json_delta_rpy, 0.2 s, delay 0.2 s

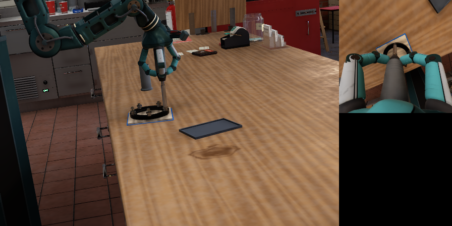R 406 205 887, 1 0 -100, -56 -83 -1, 25, tips 0 -23 136, 17 10 136, -17 10 136. Base. Camera 995 -1219 1194, -36 89 -27, 93 35 -11

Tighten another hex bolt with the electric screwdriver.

{"arm": {"grip": 0.07, "index": {"index_x": 0.0, "index_y": 0.0, "index_z": -1.0}, "middle": {"middle_x": 0.0, "middle_y": 0.0, "middle_z": -1.0}}}
